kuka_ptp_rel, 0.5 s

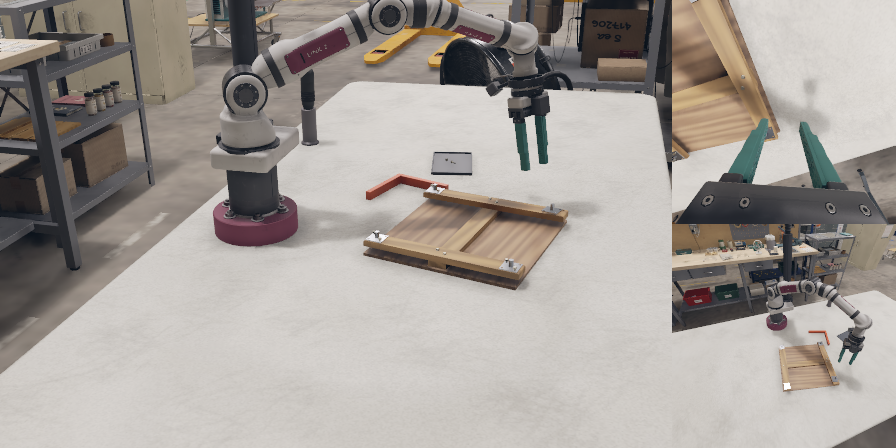R joints -28 60 51 -32 75 45, 526 229 866, 17 -10 -98, 56 83 1, 45. Camera 624 -1317 1419, -30 86 -41, 95 31 -4

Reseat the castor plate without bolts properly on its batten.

PTP_REL {A1 6.77, A2 4.15, A3 -1.39, A4 1.29, A5 -6.56, A6 -6.95}
